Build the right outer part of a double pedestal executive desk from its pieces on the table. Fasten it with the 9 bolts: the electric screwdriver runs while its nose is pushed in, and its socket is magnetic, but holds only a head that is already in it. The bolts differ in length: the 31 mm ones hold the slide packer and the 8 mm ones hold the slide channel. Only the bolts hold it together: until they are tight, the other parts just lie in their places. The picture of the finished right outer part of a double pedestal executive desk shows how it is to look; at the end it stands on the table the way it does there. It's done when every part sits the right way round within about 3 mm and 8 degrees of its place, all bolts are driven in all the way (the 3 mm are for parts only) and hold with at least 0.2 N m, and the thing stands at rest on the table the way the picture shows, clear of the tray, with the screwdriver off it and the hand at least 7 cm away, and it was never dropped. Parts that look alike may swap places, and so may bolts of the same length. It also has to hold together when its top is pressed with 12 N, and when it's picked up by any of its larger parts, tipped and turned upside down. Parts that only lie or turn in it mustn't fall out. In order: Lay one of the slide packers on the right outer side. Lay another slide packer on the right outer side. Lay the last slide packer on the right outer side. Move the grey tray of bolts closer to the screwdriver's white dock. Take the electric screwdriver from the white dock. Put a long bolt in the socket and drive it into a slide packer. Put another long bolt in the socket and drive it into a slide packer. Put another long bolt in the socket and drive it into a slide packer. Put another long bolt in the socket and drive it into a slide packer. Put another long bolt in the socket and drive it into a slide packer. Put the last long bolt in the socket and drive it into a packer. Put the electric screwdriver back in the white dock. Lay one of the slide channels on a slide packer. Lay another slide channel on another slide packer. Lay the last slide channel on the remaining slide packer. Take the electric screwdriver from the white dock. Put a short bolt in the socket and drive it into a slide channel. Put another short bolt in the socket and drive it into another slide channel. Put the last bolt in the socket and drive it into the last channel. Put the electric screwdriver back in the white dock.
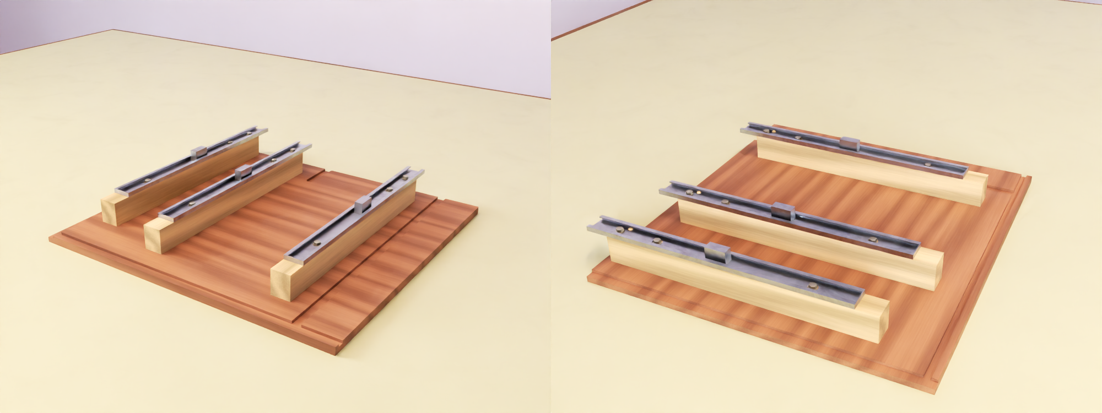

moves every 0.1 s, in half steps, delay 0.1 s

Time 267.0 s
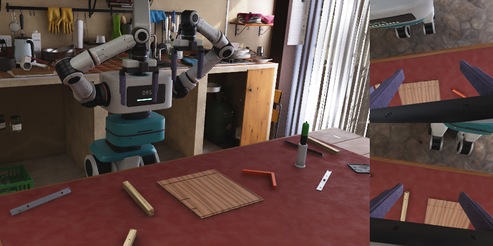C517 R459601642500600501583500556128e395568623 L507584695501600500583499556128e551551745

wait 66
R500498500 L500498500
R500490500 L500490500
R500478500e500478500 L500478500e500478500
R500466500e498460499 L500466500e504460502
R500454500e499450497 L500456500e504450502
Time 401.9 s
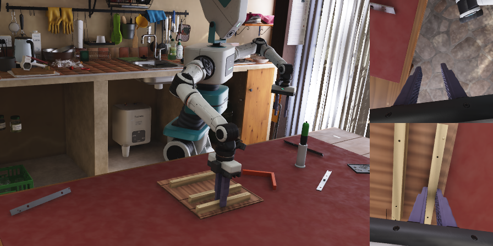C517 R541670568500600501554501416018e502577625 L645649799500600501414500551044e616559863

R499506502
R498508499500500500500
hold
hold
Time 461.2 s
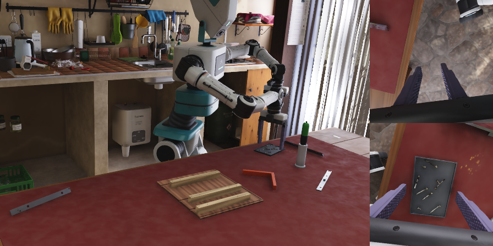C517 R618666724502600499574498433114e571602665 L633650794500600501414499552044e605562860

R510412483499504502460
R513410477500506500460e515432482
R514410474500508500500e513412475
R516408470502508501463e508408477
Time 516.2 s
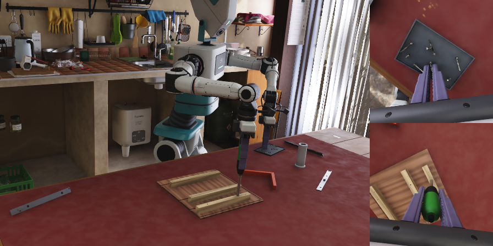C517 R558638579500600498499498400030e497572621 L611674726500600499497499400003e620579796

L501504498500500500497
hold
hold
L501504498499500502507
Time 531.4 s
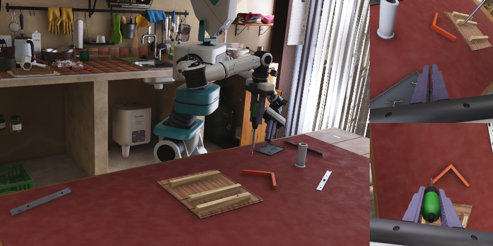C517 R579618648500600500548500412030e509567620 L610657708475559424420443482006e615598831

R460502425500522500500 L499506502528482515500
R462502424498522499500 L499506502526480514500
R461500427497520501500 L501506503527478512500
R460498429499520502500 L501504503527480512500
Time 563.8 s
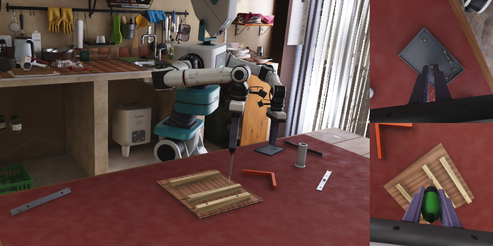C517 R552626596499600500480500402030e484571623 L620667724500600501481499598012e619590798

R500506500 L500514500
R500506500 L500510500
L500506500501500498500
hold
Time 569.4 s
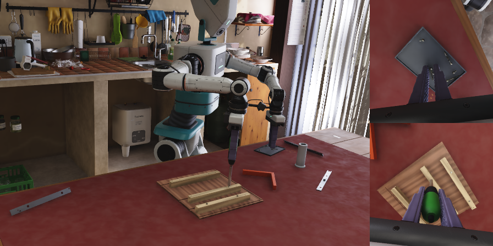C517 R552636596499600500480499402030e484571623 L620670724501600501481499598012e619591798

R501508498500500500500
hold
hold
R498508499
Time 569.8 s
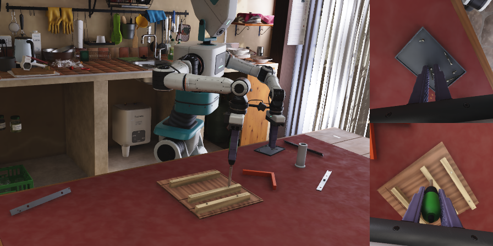C517 R552636595499600500480500402030e484571623 L620670724501600501481499598012e619591798

hold
hold
hold
R500510500
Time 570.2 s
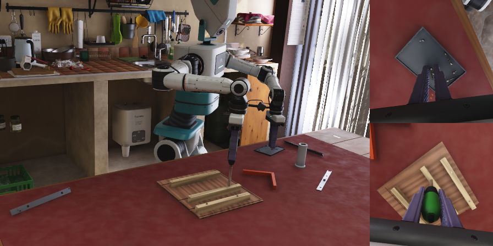C517 R552636596499600500480500402030e484571623 L620670724501600501481499598012e619591798

hold
hold
R499508497
hold
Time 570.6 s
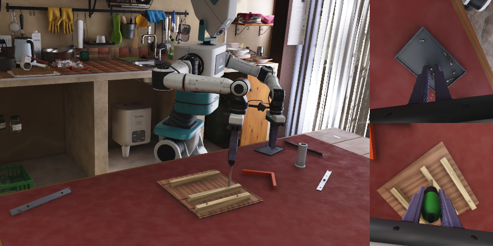C517 R552637596499600500480499402030e484571623 L620670724501600501481499598012e619591798

hold
R500510500
hold
hold
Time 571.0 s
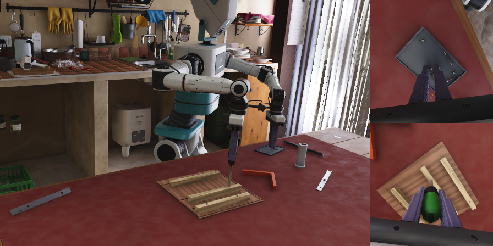C517 R552637596499600500480499402030e484571623 L620670724501600501481499598012e619591798

hold
hold
hold
R499510497
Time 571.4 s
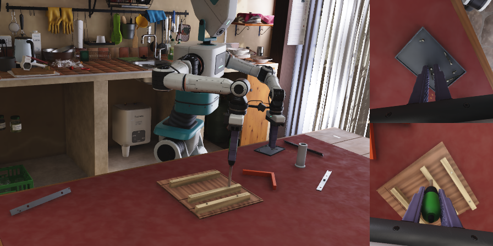C517 R552637596499600500480499402030e484571623 L620670724501600501481499598012e619591798

hold
hold
hold
hold
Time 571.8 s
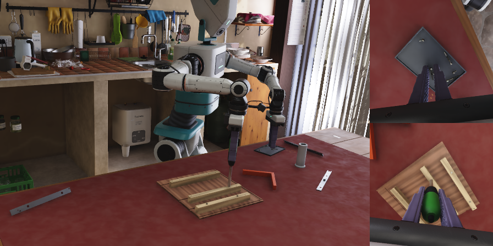C517 R552637595499600500480500402030e484571623 L620670724501600501481499598012e619591798

R500510500
L501502498
L501504498
L501508498
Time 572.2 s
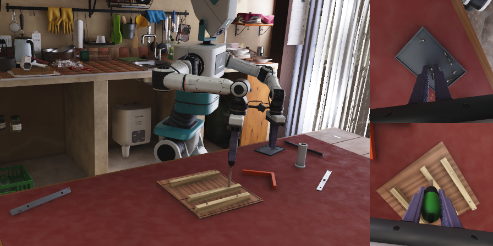C517 R552637596499600500480499402030e484571623 L620671724501600501481499598012e618591797

L500510500
L500510500
R498510499 L498510499
L499508497
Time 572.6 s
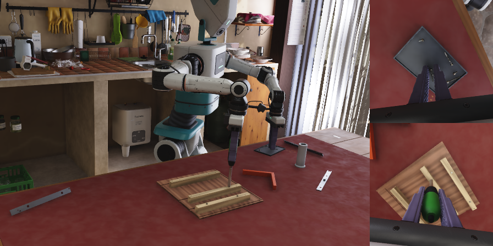C517 R552638596499600500480499402030e484571623 L620673724501600501481499598012e618592797

hold
R499510497 L500502500
L500502500500500500497
L500502500500500500509
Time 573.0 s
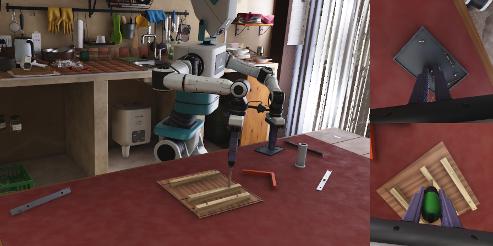C517 R552638595499600500480500402030e484571623 L619673724501600501481500598012e618593797

R500510500
hold
L501500498500500500497
hold
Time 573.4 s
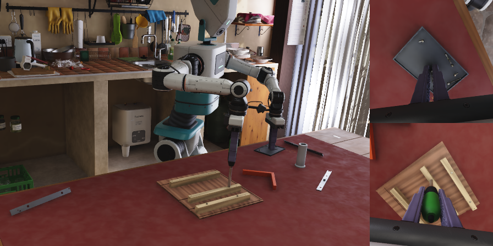C517 R552638596499600500480499402030e484571623 L619673724501600501481500598011e618593797

hold
R501510498
hold
hold
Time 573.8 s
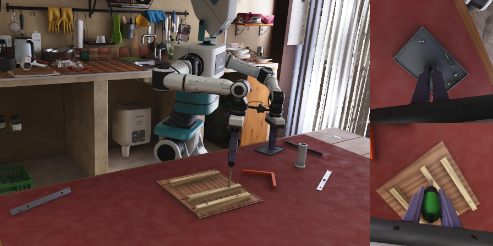C517 R552638595499600500480500402030e484571623 L620673724501600501481500598007e618593797

R498510499
L500500500500500500496
hold
hold
L501502498500500500509
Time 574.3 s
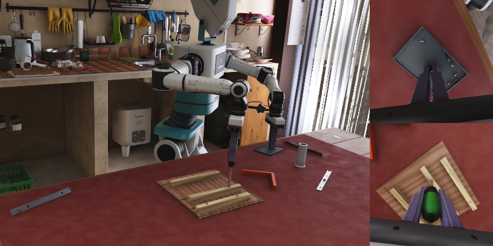C517 R552638595499600500480499402030e484571623 L619673724501600500481500598006e618593797

hold
L501500498
L501498498
L499496497
L495498496
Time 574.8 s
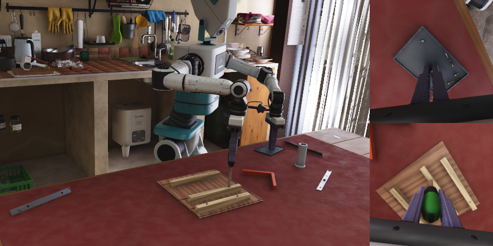C517 R552638595499600500480499402030e484571623 L620673724501600500481500598007e618592797

L489500495
L485502493
L484502493
L484500493
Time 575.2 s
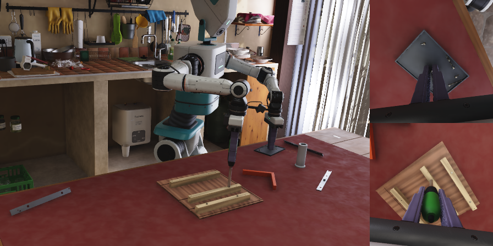C517 R552638595499600500480499402030e484571623 L617673722501600500481500598007e618593796

L485500493
L489500495
L494502495
L499502497500500500515
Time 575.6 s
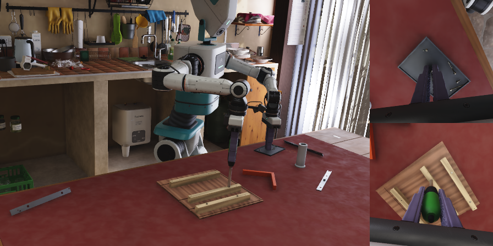C517 R552638595499600500480499402030e484571623 L614673721501600500481500598007e617593795

L501502498500500500504
hold
L500500500500500500497
hold
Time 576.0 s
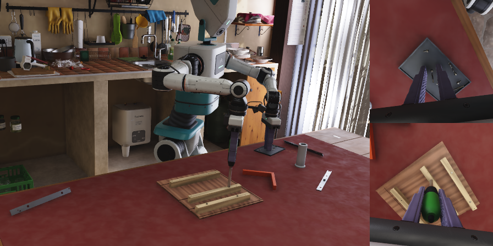C517 R552638595499600500480499402030e484571623 L614673721501600500481500598021e617593795

hold
hold
L501496498502500501497
L501492498
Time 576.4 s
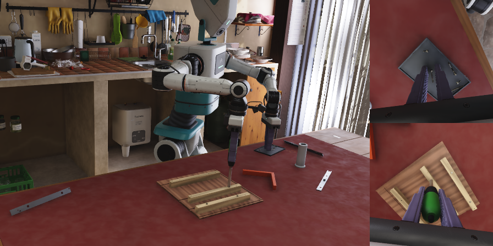C517 R552638595499600500480499402030e484571623 L614673721501600500481500598016e618593795

L505490498
L514494502
L521498503
L523502504
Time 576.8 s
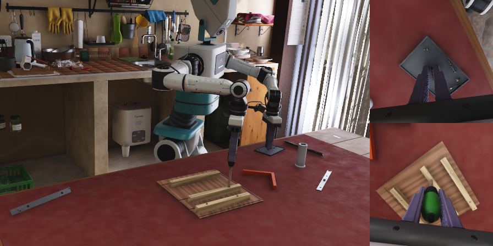C517 R552638595499600500480499402030e484571623 L616671722501600501481499598012e618592795

L516502503
hold
hold
L501500498500500500497
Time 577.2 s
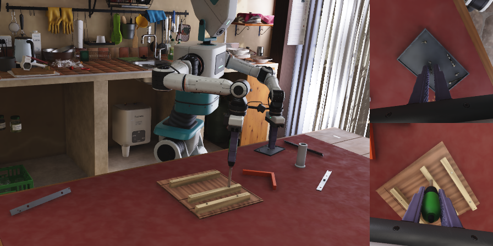C517 R552638595499600500480499402030e484571623 L619671722501600501481499598012e618592796

hold
L501500498500500500509
hold
hold
L500502500500500500497
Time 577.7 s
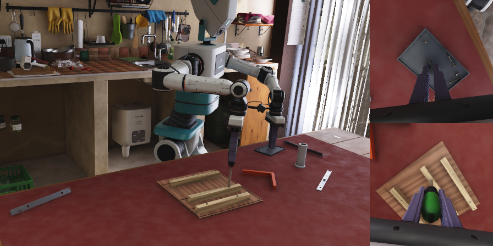C517 R552638595499600500480499402030e484571623 L619671722501600501481500598011e618592796

hold
hold
L501500498500500500509
L501500498500500500504
hold
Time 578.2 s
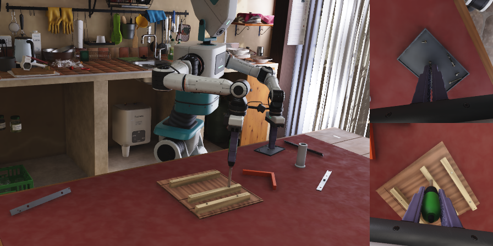C517 R552638595499600500480499402030e484571623 L619671722501600500481500598005e618592796

hold
hold
hold
hold
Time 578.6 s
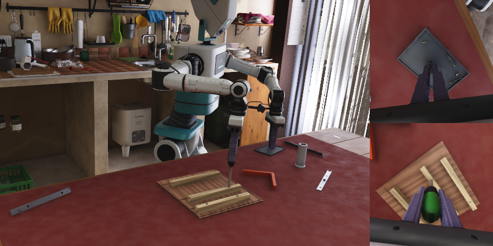C517 R552638595499600500480499402030e484571623 L619671722501600500481500598008e618592796

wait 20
L501504498
L501506498500502500500
L501508498
L503508499500504500500
L502510501
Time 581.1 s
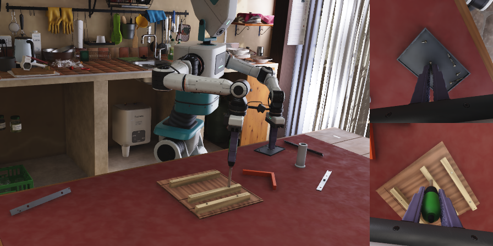C517 R552638595499600500480499402030e484571623 L619672722501600500482500598008e618592796

L500508500
L500506500
L499506497
hold
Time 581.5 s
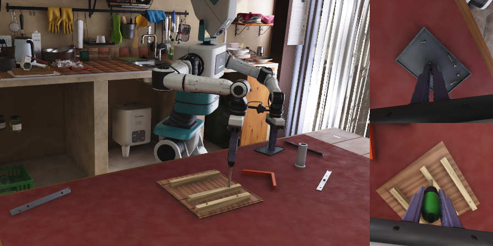C517 R552638595499600500480499402030e484571623 L619674722501600500483500599008e618593796

hold
L501504498500500500497
hold
hold
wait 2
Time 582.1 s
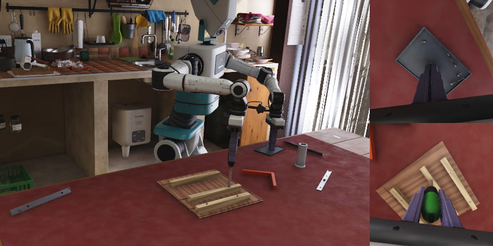C517 R552638596499600500480499402030e484571623 L619674722501600500483500599002e618593796

hold
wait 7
R499510502497500501500
R500504515485500500500
R498502528470500499500
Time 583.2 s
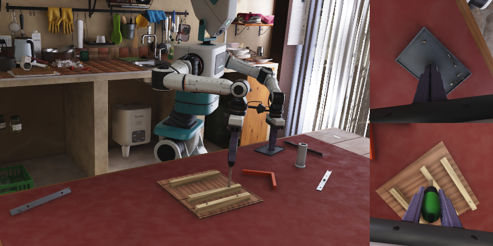C517 R552638597499600494480494402030e482571624 L619674722501600501483500599002e618593796

R500506535463500499500
R500510533465502500500
R499514532465502500500
R499512530468500499500
